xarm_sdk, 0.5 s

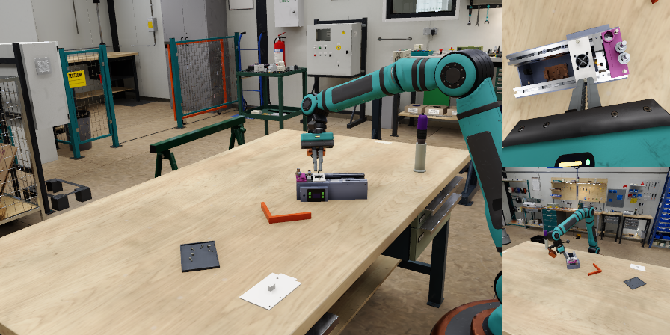R 723 -199 844, -18 42 -89, 92 39 0, 6. Base. Camera 182 1325 1361, 45 -84 -30, -89 -45 -5
arm.set_servo_cartesian([723.2, -198.7, 843.6, -179.8, -26.9, 112.7])
arm.set_gripper_position(46)
base.move(0.0, 0.0, 0.0)

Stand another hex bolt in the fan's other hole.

arm.set_servo_cartesian([722.7, -198.0, 840.3, -179.9, -26.8, 112.8])
arm.set_gripper_position(2)
base.move(0.0, 0.2, 0.0)
